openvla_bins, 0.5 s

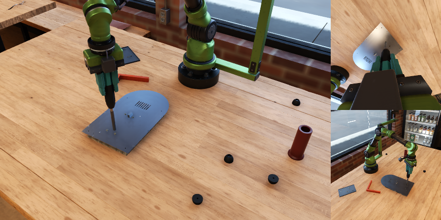R -162 -63 888, 1 77 63, -89 29 -35, 28. Camera 720, 0 -77 -63

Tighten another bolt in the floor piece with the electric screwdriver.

128 133 132 128 128 128 1
